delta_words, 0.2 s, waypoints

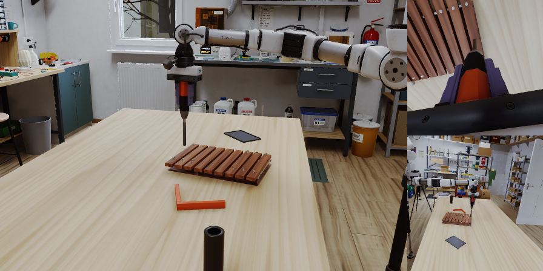R -62 271 1289, 0 100 0, -92 0 38, 31. Base. Camera 494, 0 29 96, 100 -1 0

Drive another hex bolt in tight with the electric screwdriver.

R left 18 up 1 near 46 tipaway 0 close 31
